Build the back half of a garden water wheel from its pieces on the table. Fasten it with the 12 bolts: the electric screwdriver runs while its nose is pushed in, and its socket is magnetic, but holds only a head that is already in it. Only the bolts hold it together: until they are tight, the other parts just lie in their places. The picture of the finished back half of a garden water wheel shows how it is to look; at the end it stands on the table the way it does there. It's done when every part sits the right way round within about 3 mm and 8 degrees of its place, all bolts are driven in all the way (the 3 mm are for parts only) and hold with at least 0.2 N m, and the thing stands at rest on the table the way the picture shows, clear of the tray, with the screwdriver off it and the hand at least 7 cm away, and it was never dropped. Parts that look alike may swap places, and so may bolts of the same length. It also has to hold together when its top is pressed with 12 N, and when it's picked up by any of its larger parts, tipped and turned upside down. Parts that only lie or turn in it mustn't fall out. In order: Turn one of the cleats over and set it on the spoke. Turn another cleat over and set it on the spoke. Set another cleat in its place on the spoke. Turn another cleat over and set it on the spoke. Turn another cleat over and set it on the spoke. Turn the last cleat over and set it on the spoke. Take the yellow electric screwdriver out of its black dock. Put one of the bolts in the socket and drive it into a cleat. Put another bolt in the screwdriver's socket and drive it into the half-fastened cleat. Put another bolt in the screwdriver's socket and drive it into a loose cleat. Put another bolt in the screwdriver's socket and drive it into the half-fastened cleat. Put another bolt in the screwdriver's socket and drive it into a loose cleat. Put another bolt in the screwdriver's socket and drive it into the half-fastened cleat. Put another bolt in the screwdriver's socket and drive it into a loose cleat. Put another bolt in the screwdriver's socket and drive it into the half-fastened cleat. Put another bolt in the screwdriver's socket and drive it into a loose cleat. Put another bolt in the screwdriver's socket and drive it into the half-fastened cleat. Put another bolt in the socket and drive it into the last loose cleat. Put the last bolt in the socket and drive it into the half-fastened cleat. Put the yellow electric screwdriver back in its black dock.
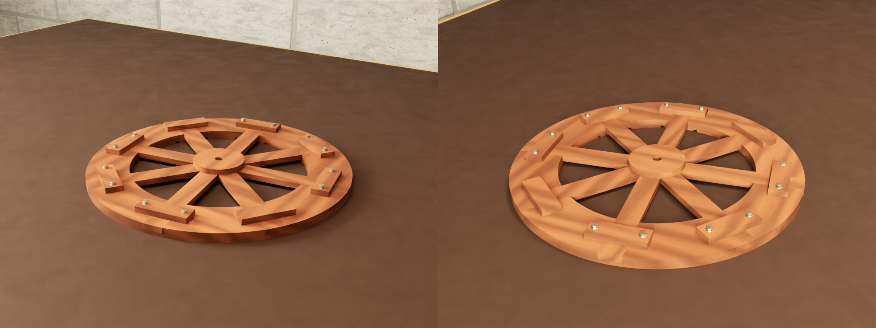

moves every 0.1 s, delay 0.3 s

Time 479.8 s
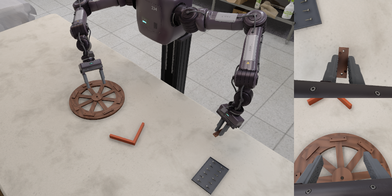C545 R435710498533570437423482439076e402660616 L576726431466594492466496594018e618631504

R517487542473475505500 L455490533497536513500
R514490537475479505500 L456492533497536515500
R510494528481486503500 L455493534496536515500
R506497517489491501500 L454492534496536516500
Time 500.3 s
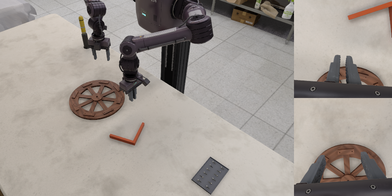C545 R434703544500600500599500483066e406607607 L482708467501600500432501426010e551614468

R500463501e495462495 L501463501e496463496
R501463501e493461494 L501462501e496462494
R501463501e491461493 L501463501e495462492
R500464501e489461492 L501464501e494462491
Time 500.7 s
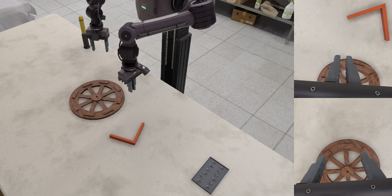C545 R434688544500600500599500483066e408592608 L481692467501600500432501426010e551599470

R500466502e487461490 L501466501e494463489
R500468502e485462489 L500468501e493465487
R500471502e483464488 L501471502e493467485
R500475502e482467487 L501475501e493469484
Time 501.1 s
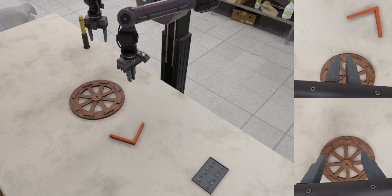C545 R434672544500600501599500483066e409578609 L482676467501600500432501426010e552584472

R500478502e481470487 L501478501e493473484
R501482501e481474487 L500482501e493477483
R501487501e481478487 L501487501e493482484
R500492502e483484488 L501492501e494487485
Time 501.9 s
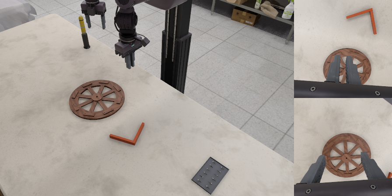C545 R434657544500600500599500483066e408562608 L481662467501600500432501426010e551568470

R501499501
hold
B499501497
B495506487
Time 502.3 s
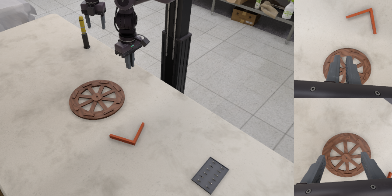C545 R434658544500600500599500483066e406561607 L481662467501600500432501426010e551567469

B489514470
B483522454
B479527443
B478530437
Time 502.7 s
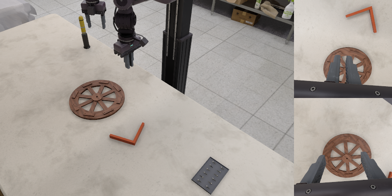C545 R435658548501600500598499479066e410561612 L479662469501600500429501429010e549568467

B478531436
B479529440
B482524449
B487517462
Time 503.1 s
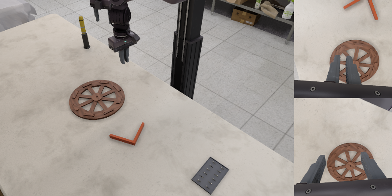C545 R445657563500600500592500461066e431561631 L473661477501600500417500444010e541568462

B493509479
hold
hold
hold
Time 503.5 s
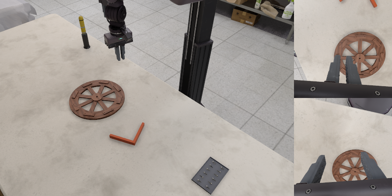C545 R451657571500600500587500451066e446561640 L470662482501600500411501454010e535568460

hold
hold
hold
hold
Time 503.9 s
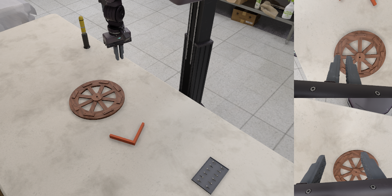C545 R450657571500600500587500450066e446561640 L468662483501600500411501454010e535568460

hold
hold
hold
hold
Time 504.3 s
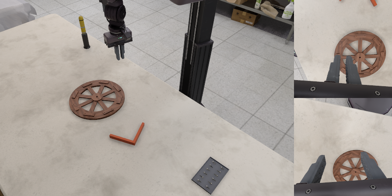C545 R451657571500600500587500451066e446561640 L469662482501600500411501454010e535568460

hold
hold
hold
hold
hold
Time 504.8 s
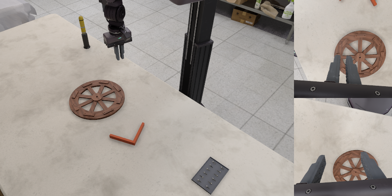C545 R451657571500600500587500451066e446561640 L469662482501600500411501454010e535568460

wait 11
R501499501500500500496
R497500504500503500500
R492501509500508500500
R484501518500517500506
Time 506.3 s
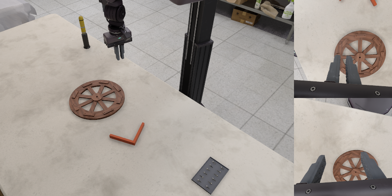C545 R451657571500600500587500451066e446561640 L469662482501600500411501454010e535568460

R475500528500526500500
R468501535500533500500
R464503537500537500500
R463505539500538501500e507509526
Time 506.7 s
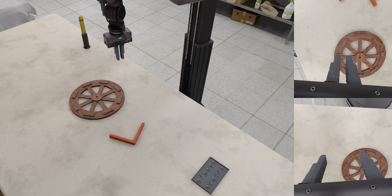C545 R445657576500600500576500435062e446562644 L469662482501600500411501454010e535568460

R464507539500538501500
R465509538500538500500
R466511537500538500500
R465513538501537500500
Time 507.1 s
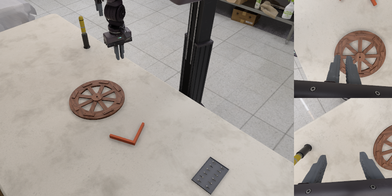C545 R427660595500600499522499403062e450568661 L469662483501600500411501454010e535567460

R464513539501537500500
R464514538500537501500e500508502
R464516536500536501500
R466516535500535501500
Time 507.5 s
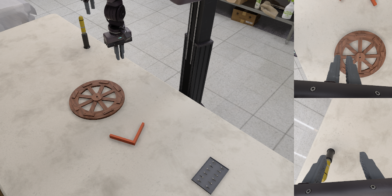C545 R413665609501600500472500404062e452572667 L469662483501600500411501454010e535568460

R468517534501535500500
R474517529501530500500
R482517523500522501500
R490512514500513501500
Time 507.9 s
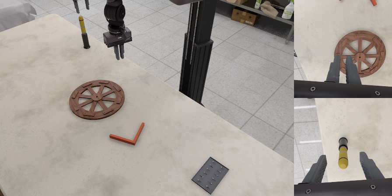C545 R395673627501600500421500439062e452578668 L469661483501600500411501454010e535568460

R497506505500506501500
R501502500
hold
hold
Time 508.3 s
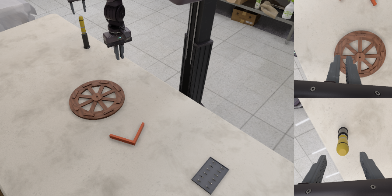C545 R389679634500600499409500458062e451581666 L469662483501600500411501454010e535568460

hold
hold
hold
hold
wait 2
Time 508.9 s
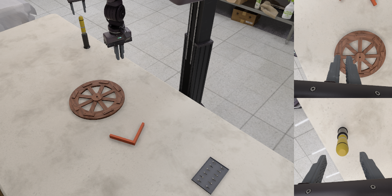C545 R389680634500600499409500458062e451581666 L469662483501600500411501454010e535568460

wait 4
R502502499501500500500
R503506499
R503515499501500501500
R503524499501500501500
R502530499501500501500e492511486
R501533499 Le497500501
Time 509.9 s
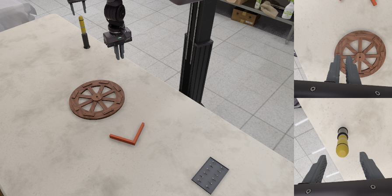C545 R390682634500600500409500458062e450583666 L469662483501600500411501454010e535568460

R502530499e494515486
R504524500 Le498504501
R502514499e496507491
R504510501
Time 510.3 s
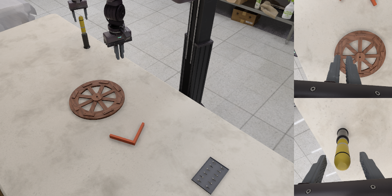C545 R390696633499600502409500458062e448589661 L469662483501600500411501454010e535567460

R501501499
R502501501
hold
R501499500500500500460
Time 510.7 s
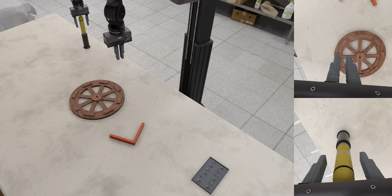C545 R390702633499600501409500458062e447591660 L469661483501600500411501454010e535567460

R502499500500500500460
R502499500500500500460
R502499500500500500460
R502499500500500500460
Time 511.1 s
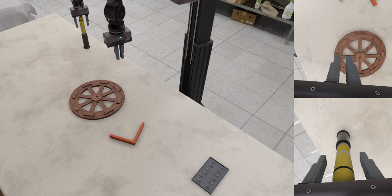C545 R390703633499600501409500458060e447591660 L469662483501600500411501454010e535567460

R502499500500500500469
hold
hold
hold
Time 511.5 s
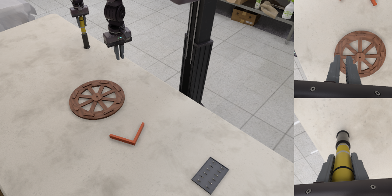C545 R390703633499600501409499458029e447591660 L469662483501600500411501454010e535567460

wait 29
R502498501
R502495501
R502490501
R502481500501500500500
R502472500
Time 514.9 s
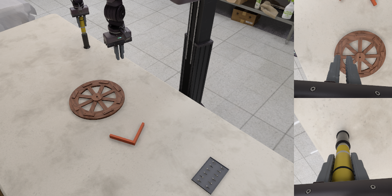C545 R390702633499600501409499458029e448591661 L469662483501600500411501454010e535567460

R501467499
R501467500
R501468500
R501469500
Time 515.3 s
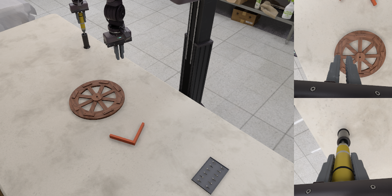C545 R391692634499600502409500458029e449586664 L469661483501600500411501454010e535567460

R502469498500501500500
R506470495499505499500
R513474486497512499500e503491503
R522480476495520499500
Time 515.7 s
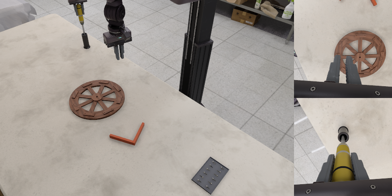C545 R390681634499600502409500459029e451582666 L469662483501600500411501454010e535567460

R531486467493529497500
R537491462492534496500
R539496460492536495500
R538499458491537494500e504506506
